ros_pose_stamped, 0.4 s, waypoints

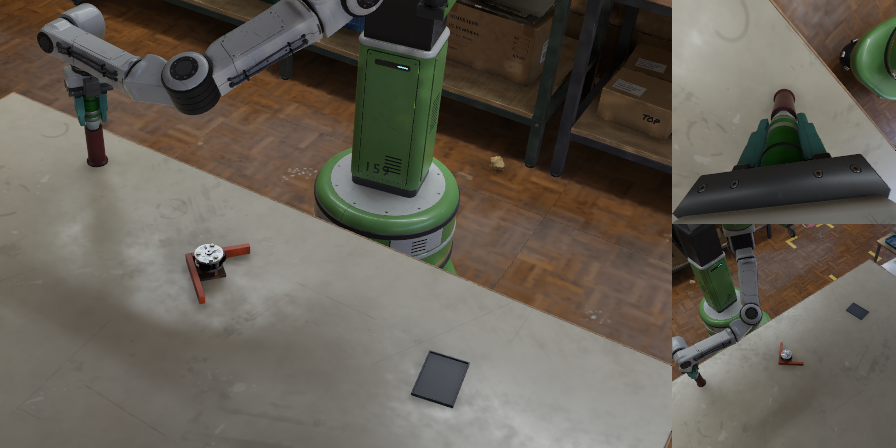R 487 -532 121, 1 -1 -100, -70 71 -1, 37. Base. Camera 2048 590 1349, -74 -25 -63, -36 93 5
pose: {position: {x: 0.4866, y: -0.5316, z: 0.1213}, orientation: {x: -0.379, y: 0.925, z: -0.005, w: 0.002}}
gripper: {position: 0.0371}
base: {forward: 0.0000, left: 0.0000, turn_left: 0.000}

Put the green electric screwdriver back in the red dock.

pose: {position: {x: 0.4867, y: -0.5310, z: 0.1213}, orientation: {x: -0.380, y: 0.925, z: -0.003, w: 0.003}}
gripper: {position: 0.0581}
